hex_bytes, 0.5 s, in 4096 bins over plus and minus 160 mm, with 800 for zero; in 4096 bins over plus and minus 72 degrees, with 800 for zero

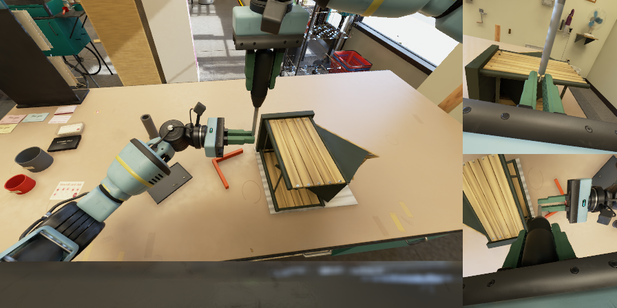R 60 199 343, 0 100 1, -99 0 -11, 36. L 52 363 343, 100 0 -1, -1 0 -100, 10. Base. Head 0 52. Camera 575, 0 79 62, 100 0 0

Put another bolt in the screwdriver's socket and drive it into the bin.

7416CD7FD800800800C3B70081556A80F78C6EAE85800800800800800
